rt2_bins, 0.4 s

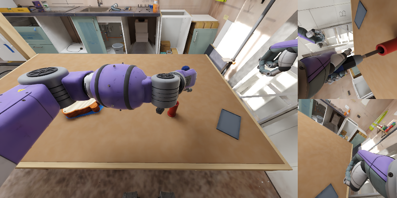R 482 -401 1031, 0 0 -100, 98 -17 0, 0, tips 17 40 106, 19 51 107, 6 43 71, -10 41 63. L 538 -123 979, 92 9 -38, -8 100 5, 0, tips 64 -96 79, 21 -30 74, 5 -28 61, -11 -27 54. Base. Head 0 50. Camera 180 0 1249, 64 0 -77, 0 -100 0

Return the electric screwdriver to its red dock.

0 128 128 128 128 128 128 255 128 128 128 128 128 128 128 128 128 128 128 128 127 128 97 128 128 128 254 128 128 128 128 128 128 128 128 128 128 128 128 128 128 128 128 128
